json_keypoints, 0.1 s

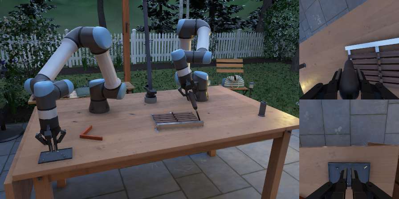R 656 -692 80, 1 1 -100, -2 -100 -1, 8. L 472 105 182, 14 33 -93, -31 -88 -36, 34. Camera 1639 -570 612, -90 31 -32, 32 95 1
{"right": {"points": [655.7, -693.3, 199.8, 656.6, -678.5, 79.9, 656.2, -706.2, 79.7]}, "left": {"points": [455.2, 65.0, 294.1, 463.8, 80.8, 172.4, 480.7, 128.5, 191.9]}}

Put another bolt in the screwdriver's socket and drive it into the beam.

{"right": {"points": [654.5, -693.3, 198.8, 656.1, -678.0, 78.9, 656.3, -706.8, 78.7]}, "left": {"points": [455.1, 64.8, 294.9, 465.3, 85.0, 175.0, 479.1, 124.0, 191.0]}}
